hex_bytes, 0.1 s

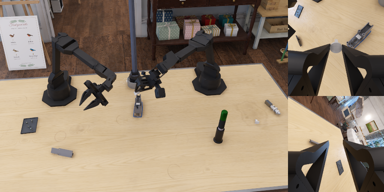R -293 925 1023, -65 30 -70, -55 -82 15, 29. L -32 946 1161, -57 81 15, 70 38 60, 24. Camera 1152, 0 64 76, 100 0 0

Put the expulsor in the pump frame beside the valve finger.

7DF8468B783076C8418E880C83E85877C7A18A4B55
